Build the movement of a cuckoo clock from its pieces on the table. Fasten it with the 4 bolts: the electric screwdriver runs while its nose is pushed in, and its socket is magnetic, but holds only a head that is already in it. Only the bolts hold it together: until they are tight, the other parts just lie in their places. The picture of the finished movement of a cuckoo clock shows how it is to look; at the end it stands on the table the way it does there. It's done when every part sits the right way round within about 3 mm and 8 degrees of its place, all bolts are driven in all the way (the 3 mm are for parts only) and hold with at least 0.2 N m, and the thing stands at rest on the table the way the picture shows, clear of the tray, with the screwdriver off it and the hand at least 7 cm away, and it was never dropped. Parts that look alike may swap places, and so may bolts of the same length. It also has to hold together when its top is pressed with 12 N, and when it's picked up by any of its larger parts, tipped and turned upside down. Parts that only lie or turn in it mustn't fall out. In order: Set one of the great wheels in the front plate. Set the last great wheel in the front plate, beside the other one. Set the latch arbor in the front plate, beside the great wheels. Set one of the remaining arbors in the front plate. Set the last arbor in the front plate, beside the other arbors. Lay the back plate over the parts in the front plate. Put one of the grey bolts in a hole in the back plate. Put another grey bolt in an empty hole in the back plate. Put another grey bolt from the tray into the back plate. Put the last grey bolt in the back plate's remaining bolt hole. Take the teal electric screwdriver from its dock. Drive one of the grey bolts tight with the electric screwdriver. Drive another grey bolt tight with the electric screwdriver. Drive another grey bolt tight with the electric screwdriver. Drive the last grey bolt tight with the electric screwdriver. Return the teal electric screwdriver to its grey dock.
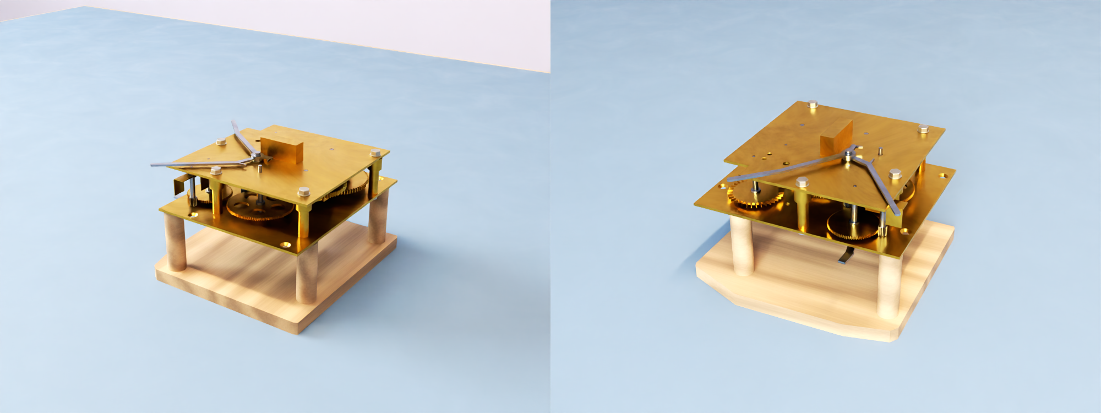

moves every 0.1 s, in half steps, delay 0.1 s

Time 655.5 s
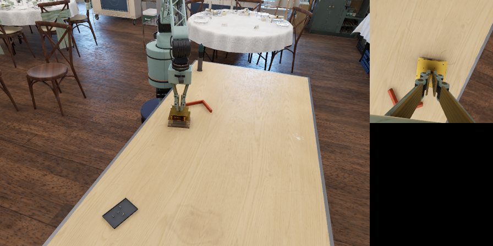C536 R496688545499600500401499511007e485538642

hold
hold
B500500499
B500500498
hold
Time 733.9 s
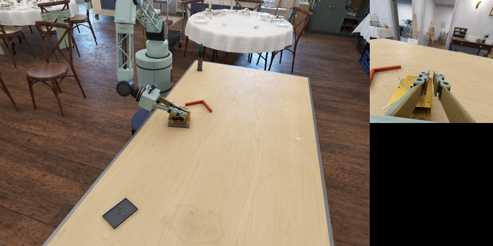C536 R502691532592537486484501401013e431549590

hold
hold
hold
hold
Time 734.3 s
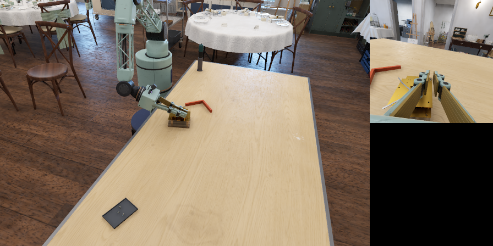C536 R502691532592537486484501401013e431549590

hold
hold
hold
hold
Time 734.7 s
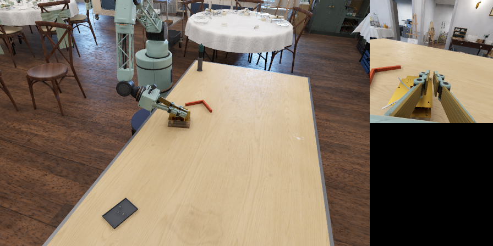C536 R502691532592537486484501401013e431549590

hold
hold
R500492500
R500468500
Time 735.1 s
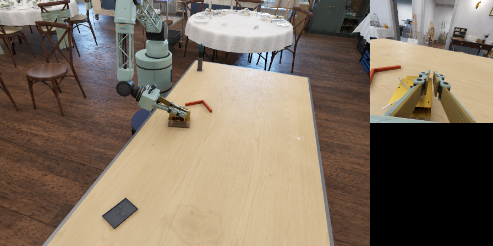C536 R502690532592537486484501401013e431549590

R500448500500500500503
R500444500
R500458500
R500478500500500500495
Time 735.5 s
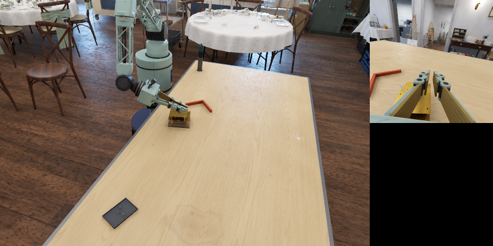C536 R502680532592537485484501401016e431540596

hold
hold
R500500500500498497506
hold
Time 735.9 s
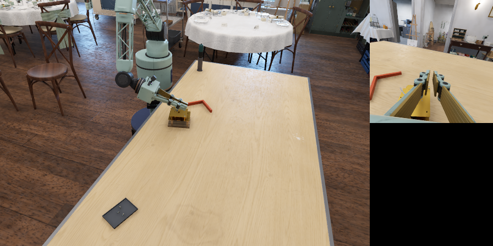C536 R502679532592537485484501401012e431540596

R500500500500500500500
R500500500
hold
hold
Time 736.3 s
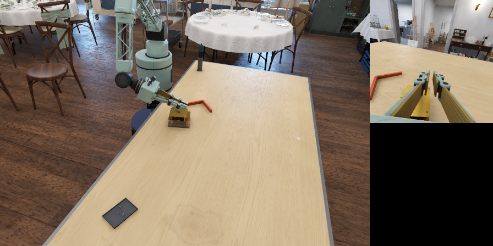C536 R502679532592537486484501401012e431540596

hold
B499497500
B496490500
B491481500
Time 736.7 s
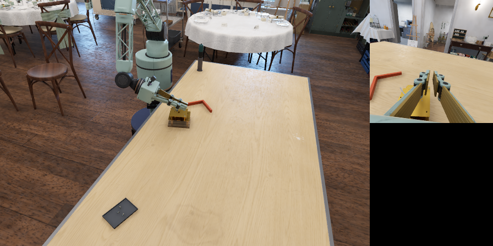C536 R502678531592537486484501401012e431540594

B487471500
B483462500
B479454500
B477448500
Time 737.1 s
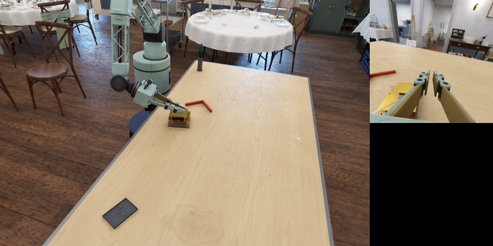C536 R496679517592537485484501401012e425540578

B476443500
B474440500
B472440500
B473440500
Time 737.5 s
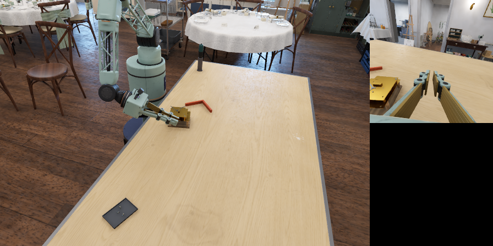C536 R487679491592537486484501401012e416540552

B474440499
B475444500
B477448500
B480454500
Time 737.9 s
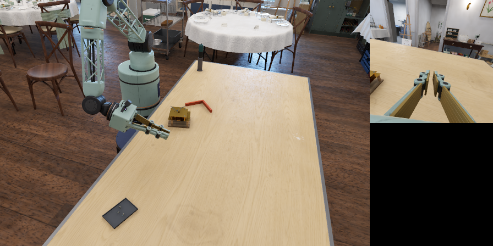C536 R478679465592537486484501401012e406540526

B483462500
B487471500
B491480500
B496489500
